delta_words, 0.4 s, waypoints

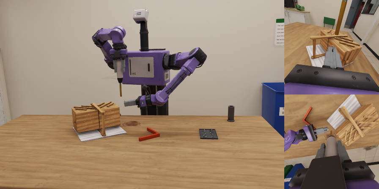R -139 185 1529, -1 100 1, -99 -1 15, 36. L -109 388 1521, -98 15 14, 14 0 99, 2. Base. Camera 1324, -1 21 98, 100 4 0

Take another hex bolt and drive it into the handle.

R right 17 down 5 near 8 tipaway 0 close 34 L away 1 close 2 B500500500
